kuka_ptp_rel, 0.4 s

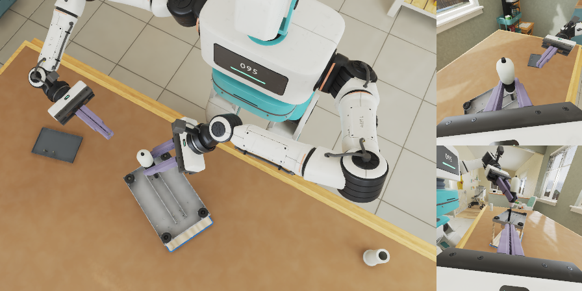R joints 70 82 -95 85 -1 75 -115, 424 -297 199, 17 98 -12, 98 -17 0, 2. L joints 118 19 -107 117 -120 42 71, 457 -121 267, 50 -60 -63, -77 -64 0, 29. Torso joints 315. Base. Camera 624 176 1220, -30 -16 -94, -49 87 0

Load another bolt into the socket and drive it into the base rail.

R: GRIP(0.0)
L: PTP_REL {A1 5.82, A2 -1.21, A3 3.18, A4 -4.61, A5 14.86, A6 -2.65, A7 -11.58}
L: GRIP(0.0)
